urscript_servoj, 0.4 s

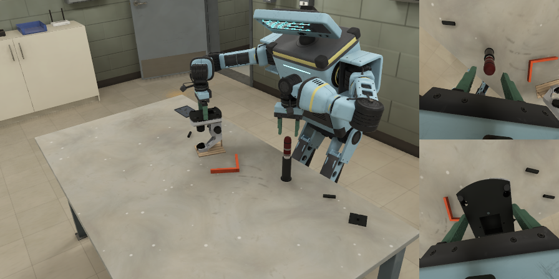R joints 101 46 -71 100 83 -101 72, 513 -251 210, 0 1 -100, -33 -94 -1, 95. L joints 109 48 -78 130 -87 98 -63, 372 184 234, 0 0 -100, 57 -82 0, 56. Torso joints 434. Base. Camera 1374 1207 983, -46 -75 -48, -83 55 -6
servoj([1.7624, 0.8038, -1.2393, 1.7489, 1.4515, -1.7618, 1.2487]) # right
rq_move(35) # right
servoj([1.9061, 0.8414, -1.3666, 2.2736, -1.5191, 1.7186, -1.1040]) # left
rq_move(125) # left
set_torso([0.434])
set_base([0.000, 0.000, 0.0000])

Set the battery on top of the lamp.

servoj([1.7476, 0.8187, -1.2409, 1.7586, 1.4442, -1.7506, 1.2435]) # right
rq_move(58) # right
set_base([0.000, 0.000, -0.0001])
